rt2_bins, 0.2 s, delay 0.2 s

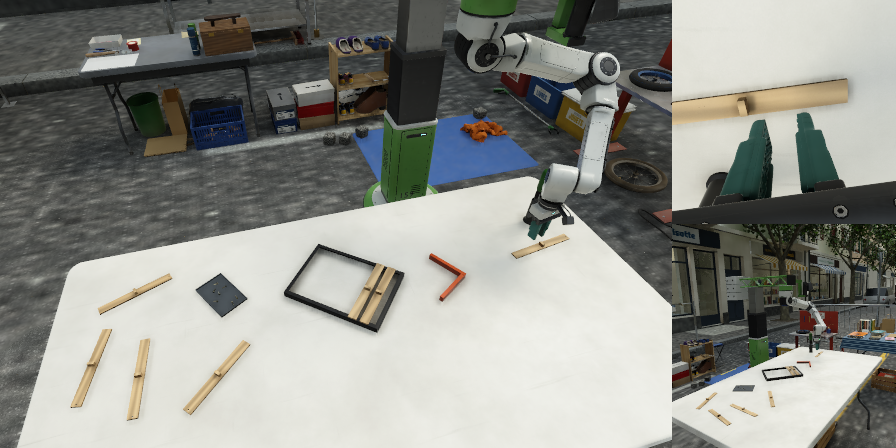R 593 188 77, 0 0 -100, 21 -98 0, 24. Base. Camera 1386 -648 1032, -72 15 -68, 23 97 -3

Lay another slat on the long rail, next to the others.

0 128 134 122 128 128 127 191 128 128 128
